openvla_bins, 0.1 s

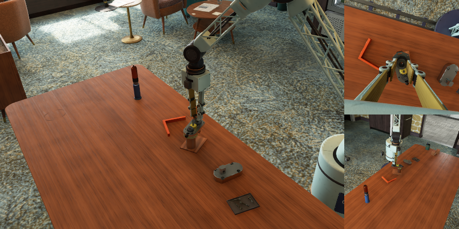R 122 -5 1746, 6 82 57, 63 41 -66, 35. Base. Camera 1161, -6 -82 -57

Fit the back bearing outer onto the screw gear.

128 129 129 128 128 128 0 128 128 128
